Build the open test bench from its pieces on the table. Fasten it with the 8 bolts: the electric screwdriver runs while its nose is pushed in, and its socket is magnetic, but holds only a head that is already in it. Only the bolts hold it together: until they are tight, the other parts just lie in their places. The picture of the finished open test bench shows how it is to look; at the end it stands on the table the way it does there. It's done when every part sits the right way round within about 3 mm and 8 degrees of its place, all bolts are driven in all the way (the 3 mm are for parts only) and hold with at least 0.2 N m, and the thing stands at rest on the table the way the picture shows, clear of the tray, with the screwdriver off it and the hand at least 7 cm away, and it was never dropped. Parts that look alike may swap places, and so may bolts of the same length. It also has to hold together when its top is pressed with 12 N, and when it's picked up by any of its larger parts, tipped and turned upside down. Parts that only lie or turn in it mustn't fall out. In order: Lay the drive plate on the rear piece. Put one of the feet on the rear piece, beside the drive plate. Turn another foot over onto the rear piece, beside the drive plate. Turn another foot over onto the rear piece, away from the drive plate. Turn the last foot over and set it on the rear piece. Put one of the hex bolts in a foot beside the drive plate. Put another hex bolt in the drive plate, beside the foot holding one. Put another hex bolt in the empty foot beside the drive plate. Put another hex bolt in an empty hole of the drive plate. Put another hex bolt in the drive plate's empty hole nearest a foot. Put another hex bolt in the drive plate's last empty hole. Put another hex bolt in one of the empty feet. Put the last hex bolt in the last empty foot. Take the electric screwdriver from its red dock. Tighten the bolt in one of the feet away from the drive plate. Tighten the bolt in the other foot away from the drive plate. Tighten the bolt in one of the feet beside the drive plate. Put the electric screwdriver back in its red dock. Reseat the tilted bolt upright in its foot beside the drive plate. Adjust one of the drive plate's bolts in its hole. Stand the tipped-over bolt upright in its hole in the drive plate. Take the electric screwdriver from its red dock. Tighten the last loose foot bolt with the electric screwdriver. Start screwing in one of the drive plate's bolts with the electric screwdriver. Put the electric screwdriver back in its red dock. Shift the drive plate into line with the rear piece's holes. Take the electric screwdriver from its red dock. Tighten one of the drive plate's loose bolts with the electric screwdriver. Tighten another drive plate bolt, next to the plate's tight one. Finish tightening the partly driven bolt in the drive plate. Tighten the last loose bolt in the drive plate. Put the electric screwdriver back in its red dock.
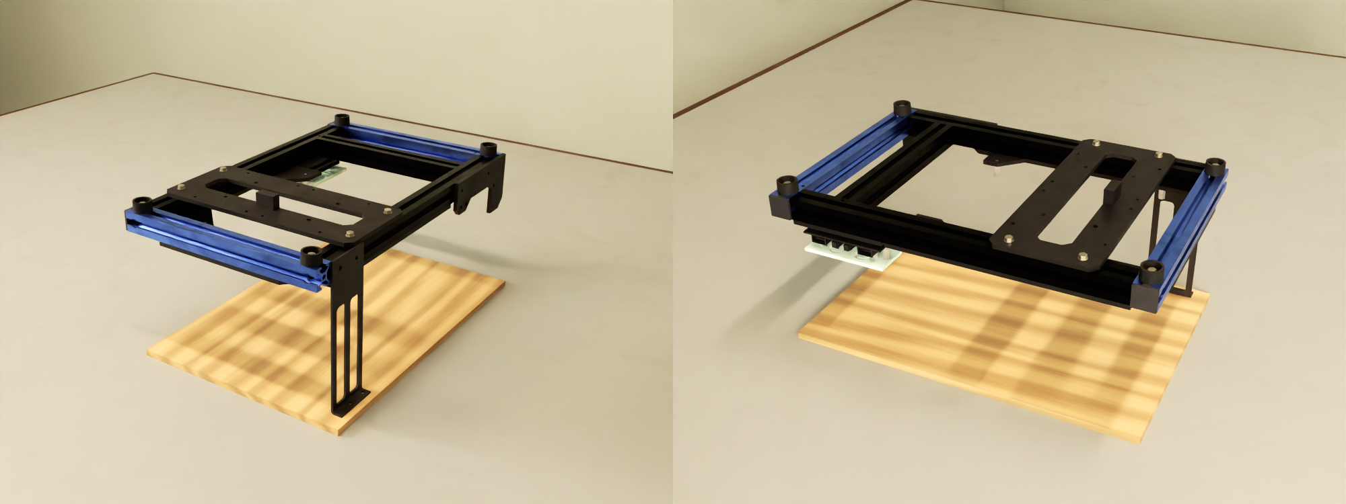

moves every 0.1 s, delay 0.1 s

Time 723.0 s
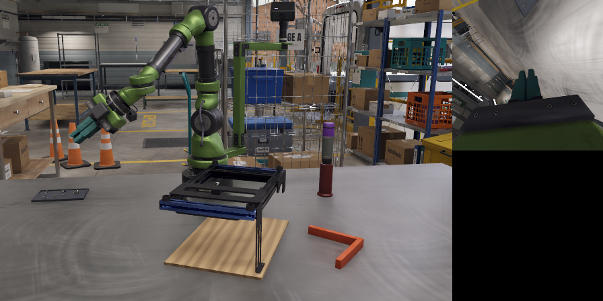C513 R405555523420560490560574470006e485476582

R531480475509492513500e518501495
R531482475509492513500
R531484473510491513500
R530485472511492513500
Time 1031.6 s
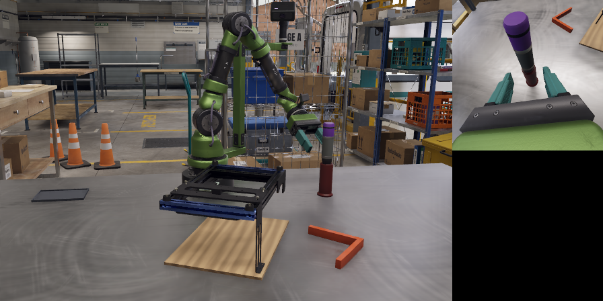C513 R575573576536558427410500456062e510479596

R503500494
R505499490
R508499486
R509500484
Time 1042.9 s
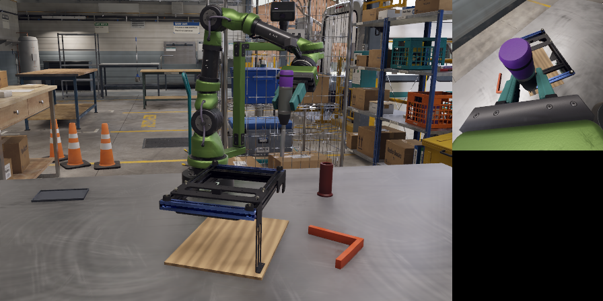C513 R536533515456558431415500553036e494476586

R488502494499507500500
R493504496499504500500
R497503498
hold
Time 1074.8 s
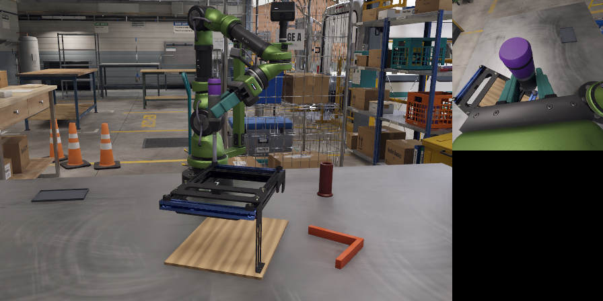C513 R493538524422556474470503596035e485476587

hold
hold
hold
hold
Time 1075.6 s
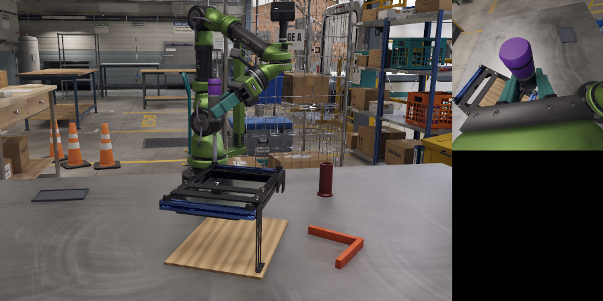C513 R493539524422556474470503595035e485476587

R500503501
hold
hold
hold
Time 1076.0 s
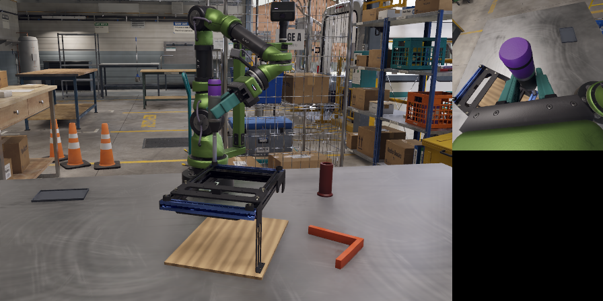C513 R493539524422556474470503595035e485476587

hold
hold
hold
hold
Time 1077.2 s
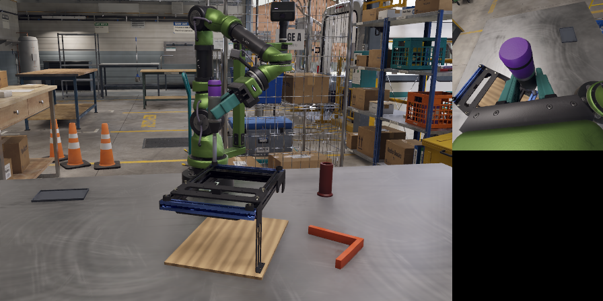C513 R493539524422556474470503595035e486476587

hold
R500503501
hold
hold
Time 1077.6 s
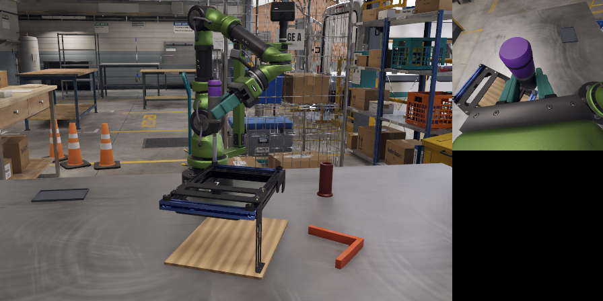C513 R493539524422556474470503595035e485476587

R499503501
hold
hold
hold
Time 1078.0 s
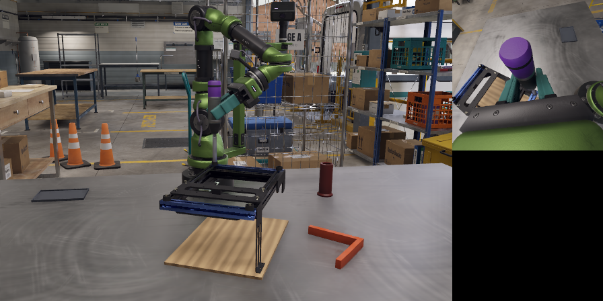C513 R493539524422557474470503595035e486476587

R500503501
hold
hold
hold
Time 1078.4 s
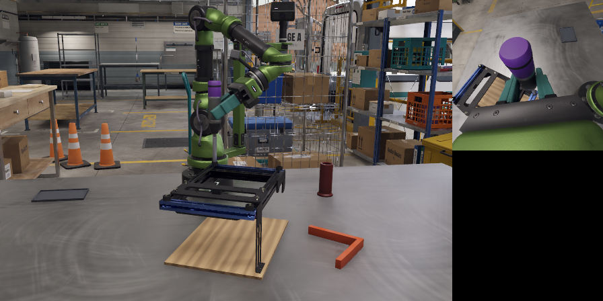C513 R493540524422556474470503595035e486476587

hold
R499504501
hold
R499503501
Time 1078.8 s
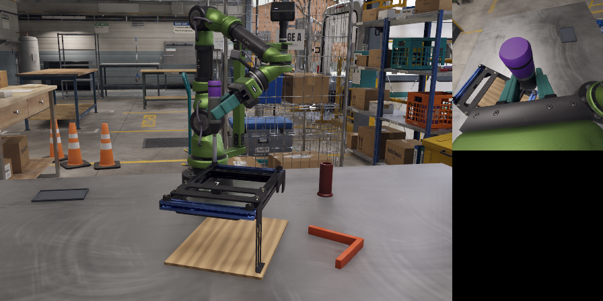C513 R493540524422556474470503595035e486476587

hold
hold
hold
hold
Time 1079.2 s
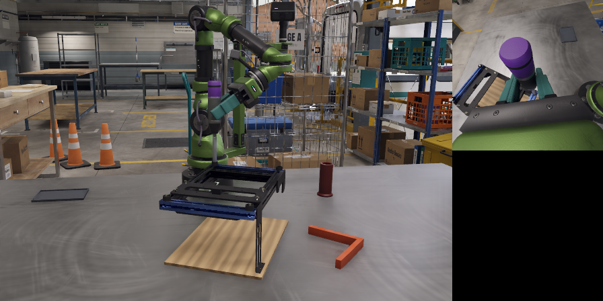C513 R493540524422556474470503595035e486476587

hold
Re503500503
hold
hold
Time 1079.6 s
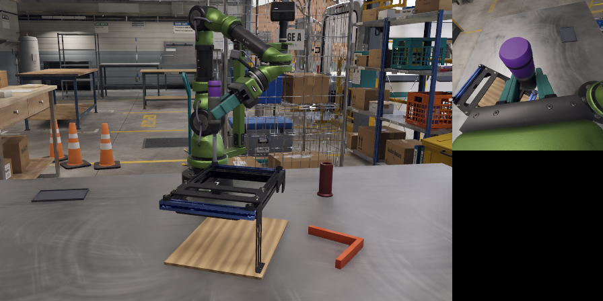C513 R493540524422556474470503595035e486476587

hold
hold
hold
hold
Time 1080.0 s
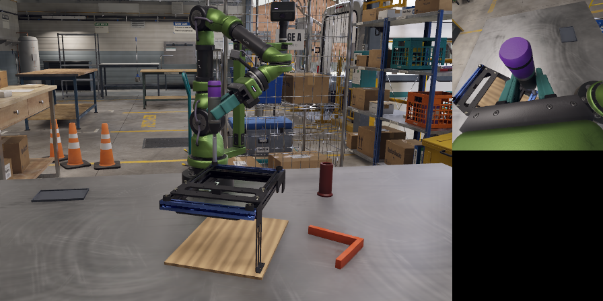C513 R493540524422557474470503595035e486476588

hold
hold
hold
hold
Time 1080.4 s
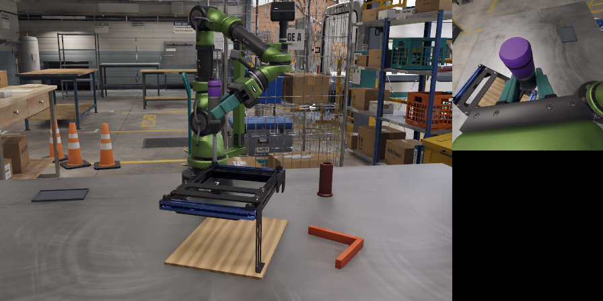C513 R493540524422557474470503595035e486476588

hold
hold
hold
hold
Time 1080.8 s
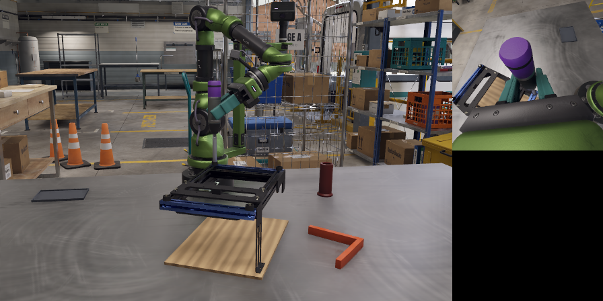C513 R493540524422557474470503595035e486476588

hold
hold
hold
hold
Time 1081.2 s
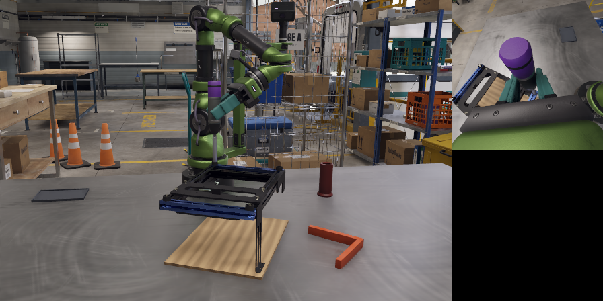C513 R493540524422557474470503595035e486476588

hold
hold
hold
hold
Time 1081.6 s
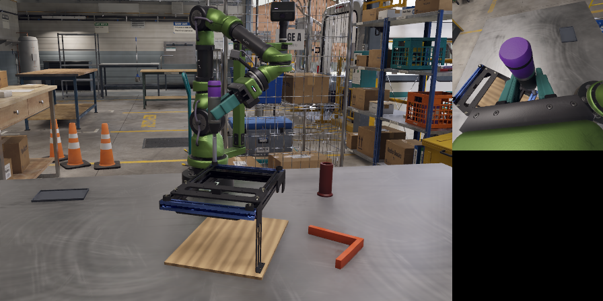C513 R493540524422557474470503595035e486476588

hold
hold
hold
hold
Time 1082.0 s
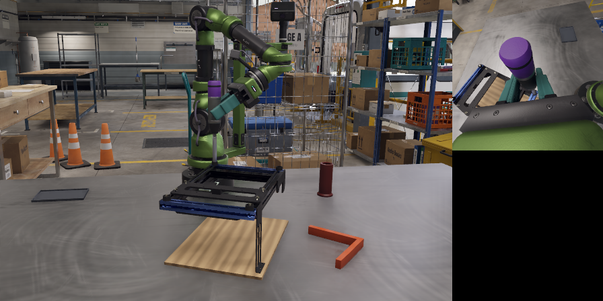C513 R493540524422557474470503595035e486476588

hold
hold
hold
hold
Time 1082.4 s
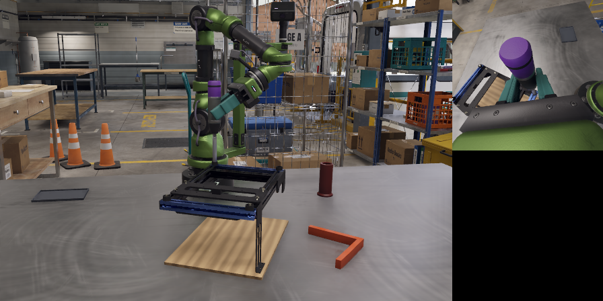C513 R493540524422557474470503595035e486476588

hold
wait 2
R500501501
R500498501
R500496501
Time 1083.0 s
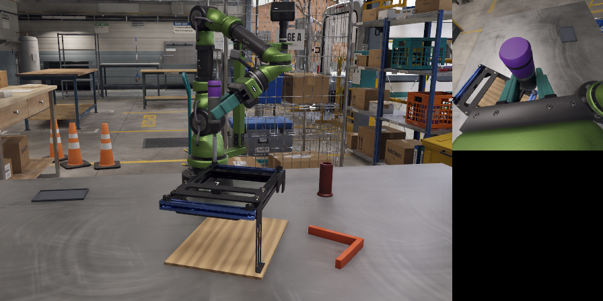C513 R493539524422557474470503596035e486476588

R500496501
R500495500
R501494500
R500494500
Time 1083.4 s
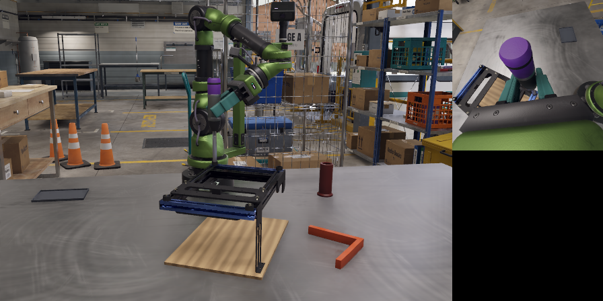C513 R493538524422557475471502596035e485476588

R499494500
R500492499
R501491498
R499488491
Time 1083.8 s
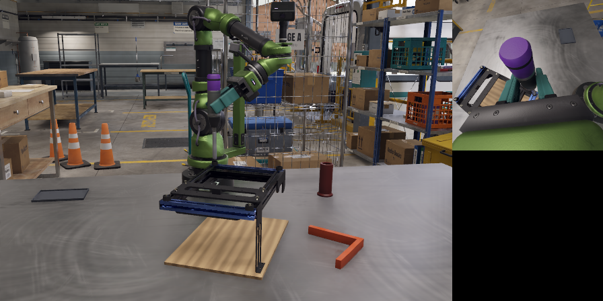C513 R493535524422557475471502596035e485476589

R496486481499501501500
R491490467498501501500
R486495456498501502500
R485498451
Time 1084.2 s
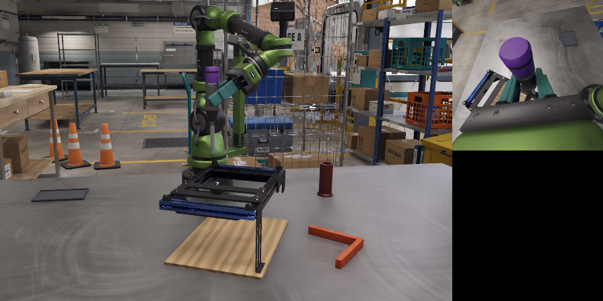C513 R491530515421557475472503596035e488476586

R485499449499500501500
R485499449499500501500
R485500451500500501500
R485501452500500500500
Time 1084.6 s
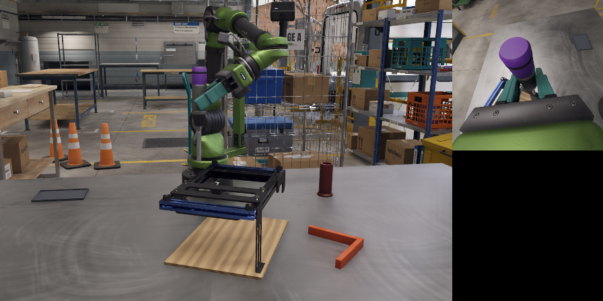C513 R484530493420555476473503596035e498478575

R483501452500501500500
R481502452
R479504454500500499500
R482505462500500499500
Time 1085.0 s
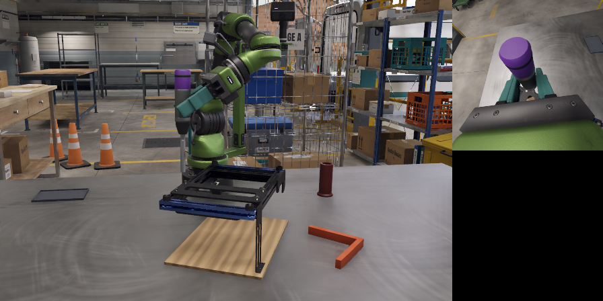C513 R477531472420555478475502597035e506484559

R486505473500500499500
R492505484
R496505492500500500500
R499503497
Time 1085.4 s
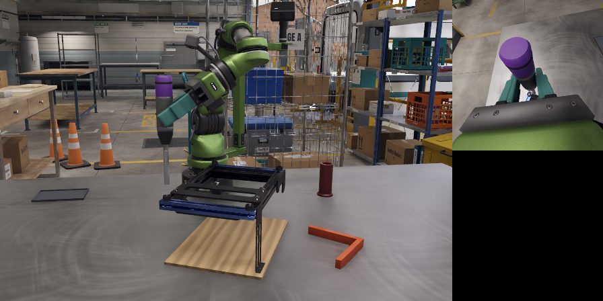C513 R470533459420557479476502597035e507490548

hold
R501500500
hold
hold
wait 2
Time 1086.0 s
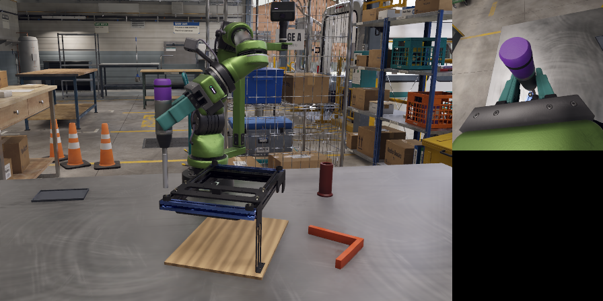C513 R470534459420557479476502597035e507490547

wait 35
R501500499499500500500
R501501498498500500500
R502502498497500501500
R503502498497500501500
R503502497497500501500
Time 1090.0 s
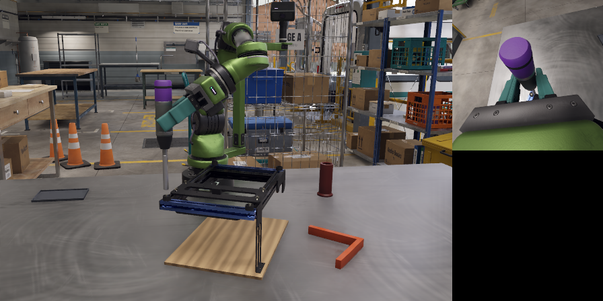C513 R471535458420556477476505597035e507491547

R502502497
R501501497
R501499497
hold
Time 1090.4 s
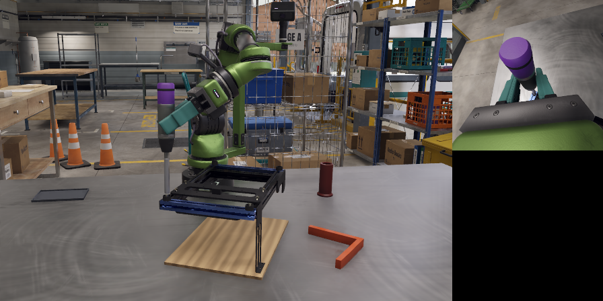C513 R472536457420555476476507597035e508491546

R500499500
hold
hold
hold
hold
hold
hold
hold
hold
hold
hold
R500500500
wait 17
R500501500
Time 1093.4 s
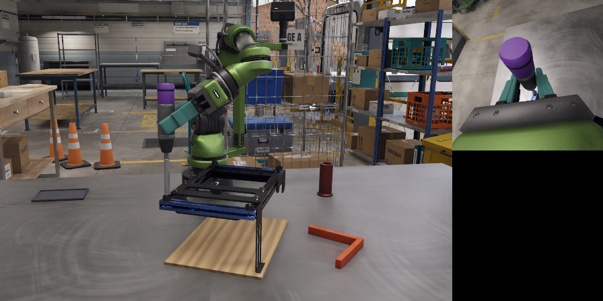C513 R472536456420555476476507597035e508491546

R500503500
R500503500
R500503501
hold
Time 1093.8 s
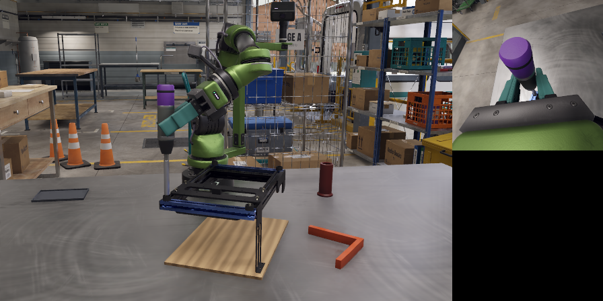C513 R472537456420555476476507597035e508492546

R500502500
R499501499
R499502498
R499502498499500500500
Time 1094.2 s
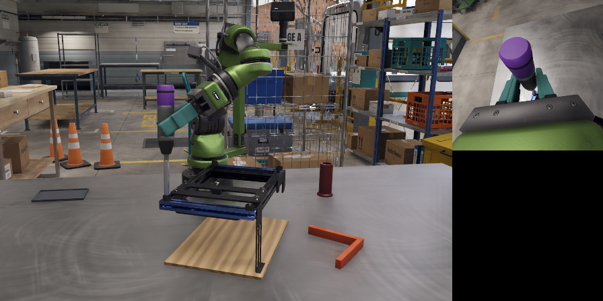C513 R471537456420555476476507597035e508492546

hold
hold
hold
hold
hold
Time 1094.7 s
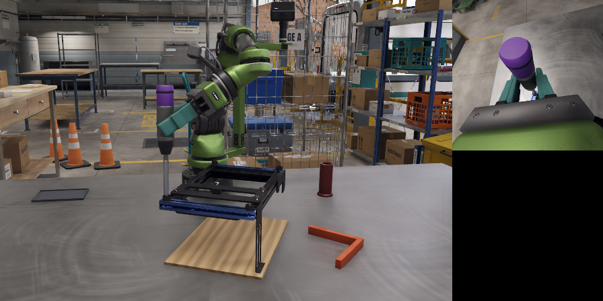C513 R471537456420555476476506597035e508492546

hold
hold
hold
hold
hold
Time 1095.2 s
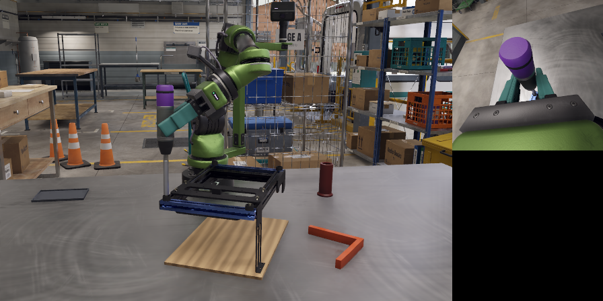C513 R471537456420555476476506597035e508492546

hold
R499503499499500499500
R498505500498500498500
R497505500498500498500
R498505500499500498500
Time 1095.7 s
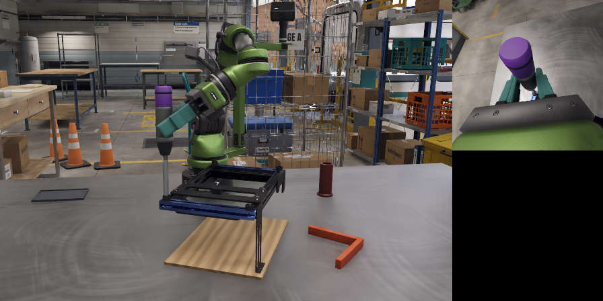C513 R471538456421556476476508597035e507491546

R499505500499500498500
R499505500
R499505500
R500505500
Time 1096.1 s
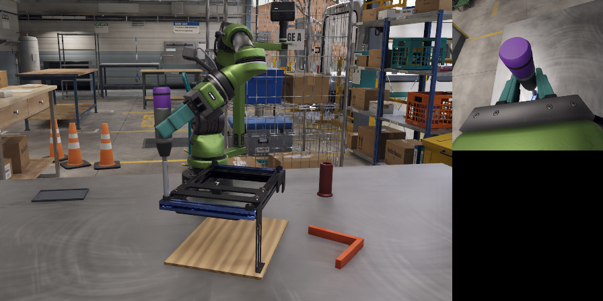C513 R470538456422557475476509597035e507491546

R500506500500500500500
hold
hold
hold
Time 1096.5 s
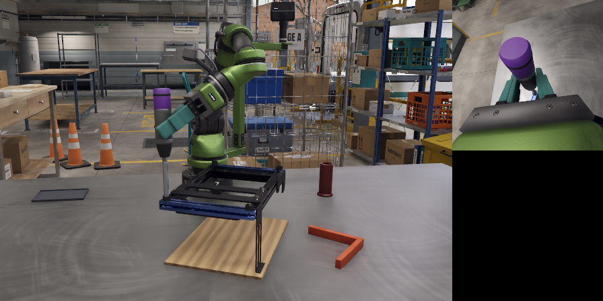C513 R470539456422557475476509597035e507491546

hold
hold
Re505502500
hold
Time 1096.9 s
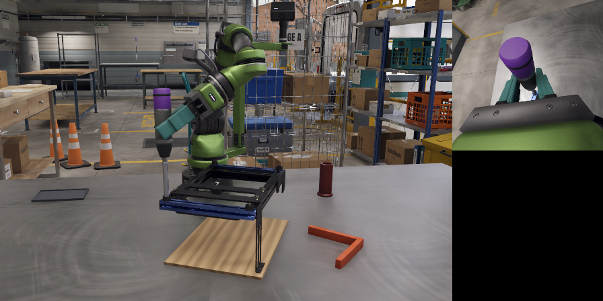C513 R470539456422557475476509597035e507491546

hold
hold
R500505499501500500500
R500505498502500501500
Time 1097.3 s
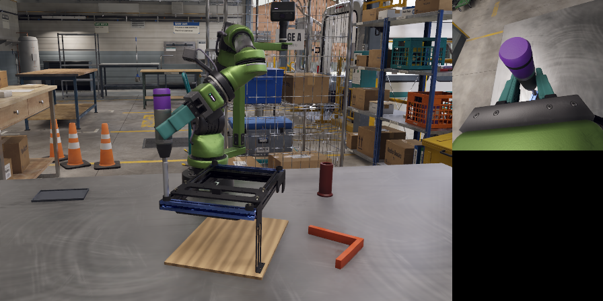C513 R470539456422557475476509597035e508491547

R501505497503500501500
R501506497503500501500
R500506497503500501500
R500506497503501500500
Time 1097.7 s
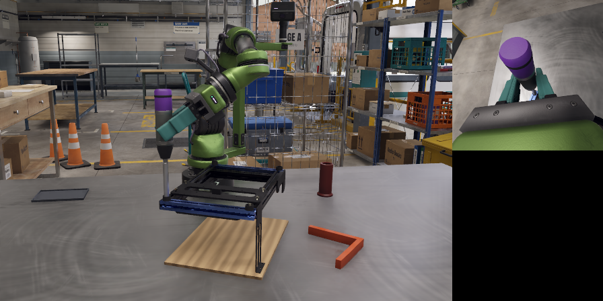C513 R471539455421557477475504597035e509493544

hold
hold
R500506500
hold
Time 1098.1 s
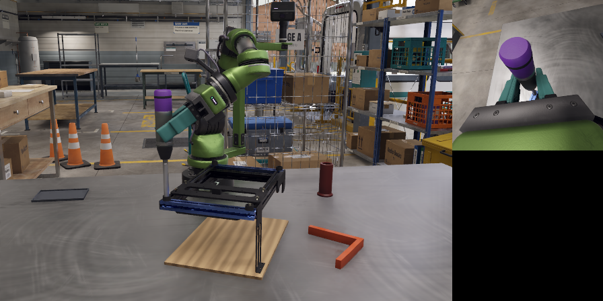C513 R471539454421557479476502597035e509494543

R500506500500500500500
hold
Re504502500
hold
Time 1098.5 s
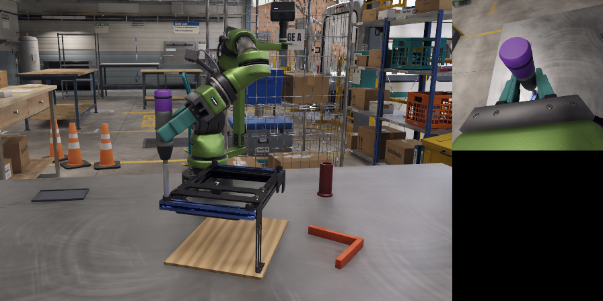C513 R471539454421557479476502597035e509494543

hold
hold
hold
hold
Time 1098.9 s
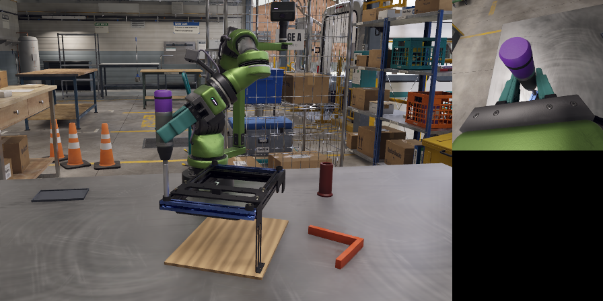C513 R471540454421557479476502597035e510495543

R500506500
hold
hold
hold
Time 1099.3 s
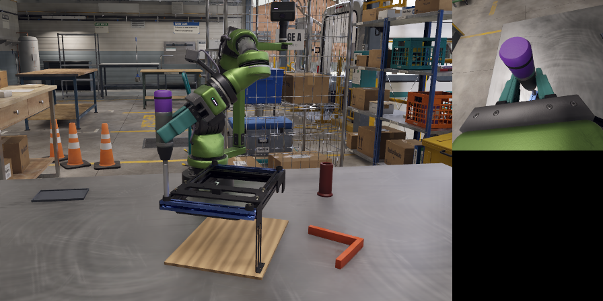C513 R471540454420557479476502597035e510495543

hold
hold
hold
hold
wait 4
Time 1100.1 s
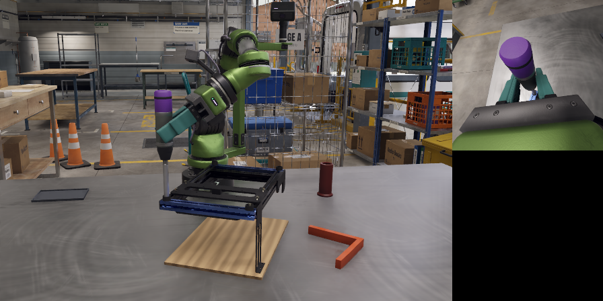C513 R471540454420557479476502597035e510495543

hold
hold
Re505502500
hold
hold
